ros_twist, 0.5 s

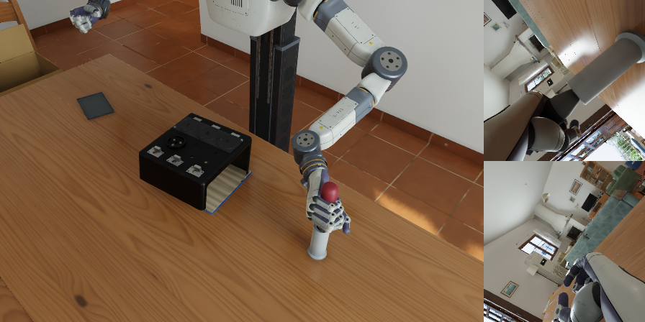R 441 -333 1069, 15 97 17, 99 -16 0, 3, tips 17 34 107, 18 60 108, 7 43 74, -10 40 66, -21 39 59. L 498 701 913, 0 100 -9, -99 2 15, 0, tips 35 -47 116, 20 -38 98, 5 -37 84, -10 -30 74, -22 -31 70. Base. Camera 1078 919 1611, -55 -50 -66, -67 74 0

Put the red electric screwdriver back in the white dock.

right_twist: {linear: {x: 0.000, y: 0.000, z: 0.000}, angular: {x: 0.00, y: 0.00, z: 0.00}}
right_gripper: {position: 0.003}
right_thumb: {thumb_x: 0.000, thumb_y: 0.000, thumb_z: 0.000}
right_index: {index_x: 0.000, index_y: 0.000, index_z: 0.000}
right_middle: {middle_x: 0.000, middle_y: 0.000, middle_z: 0.000}
right_ring: {ring_x: 0.000, ring_y: 0.000, ring_z: 0.000}
right_little: {little_x: 0.000, little_y: 0.000, little_z: 0.000}
left_twist: {linear: {x: -0.001, y: -0.002, z: 0.001}, angular: {x: 0.00, y: 0.01, z: 0.01}}
left_gripper: {position: 0.096}
left_thumb: {thumb_x: -0.026, thumb_y: 0.075, thumb_z: -0.007}
left_index: {index_x: -0.001, index_y: -0.088, index_z: 0.005}
left_middle: {middle_x: 0.000, middle_y: -0.100, middle_z: 0.028}
left_ring: {ring_x: -0.002, ring_y: -0.133, ring_z: 0.053}
left_little: {little_x: -0.013, little_y: -0.141, little_z: 0.059}
cmd_vel: {linear: {x: 0.000, y: 0.000}, angular: {z: 0.000}}
